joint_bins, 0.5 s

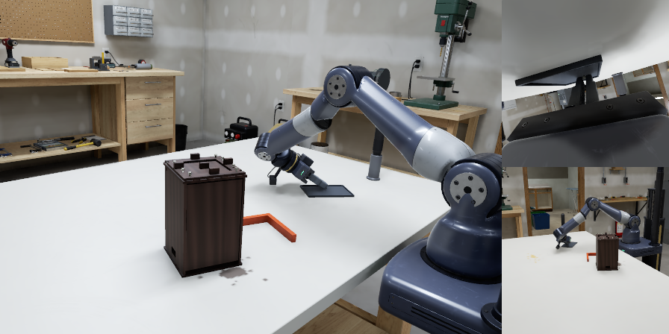R joints 6 70 53 -46 93 -46, 544 -211 20, -50 -68 -54, 81 -59 0, 6. Torso joints 405. Base. Camera -118 867 436, 64 -71 -29, -73 -68 6

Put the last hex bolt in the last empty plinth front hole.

109 90 159 140 119 122 0 128 128 128 128
